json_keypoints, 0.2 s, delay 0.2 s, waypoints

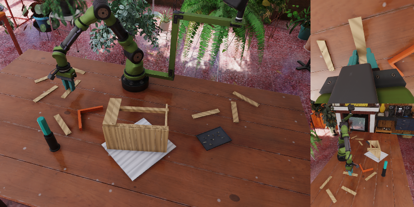R 215 -311 66, 1 0 -100, 5 100 0, 26. Camera 1028 377 887, -70 -17 -70, -25 97 2
{"arm": {"points": [213.2, -312.0, 186.4, 213.4, -334.4, 66.3, 215.9, -288.5, 66.6]}}

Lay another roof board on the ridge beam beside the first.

{"arm": {"points": [255.3, -270.4, 256.4, 254.1, -289.7, 136.3, 256.7, -249.8, 136.6]}}
